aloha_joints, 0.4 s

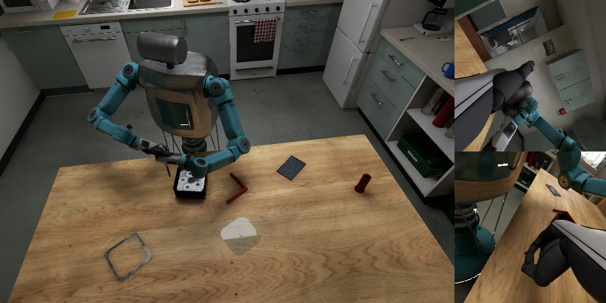R joints 61 30 -62 110 87 -83 -31, 356 -47 854, -17 -10 -98, -25 97 -6, 0, tips 18 41 106, 19 54 107, 6 45 63. L joints 43 33 -24 96 135 -65 37, 455 88 1097, -61 -72 32, -73 67 12, 0, tips 65 -96 78, 20 -30 72, 5 -30 63. Torso joints 252. Base. Camera 1100 645 1902, -63 -23 -75, -32 95 -3
[0.751, 0.570, -0.425, 1.676, 2.361, -1.137, 0.647, 0.00, 0.065, -0.096, 0.078, 0.020, -0.030, 0.072, 0.005, -0.030, 0.063, 1.067, 0.516, -1.090, 1.923, 1.517, -1.447, -0.535, 0.00, 0.018, 0.041, 0.106, 0.019, 0.054, 0.107, 0.006, 0.045, 0.063, 0.252, 0.000, 0.000, 0.000]

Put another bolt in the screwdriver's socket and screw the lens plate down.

[0.754, 0.572, -0.426, 1.677, 2.359, -1.137, 0.648, 0.00, 0.064, -0.096, 0.079, 0.022, -0.032, 0.065, 0.005, -0.034, 0.058, 1.034, 0.513, -1.030, 1.893, 1.505, -1.343, -0.522, 0.00, 0.021, 0.057, 0.096, 0.023, 0.039, 0.095, 0.006, 0.045, 0.063, 0.252, 0.000, 0.000, 0.000]
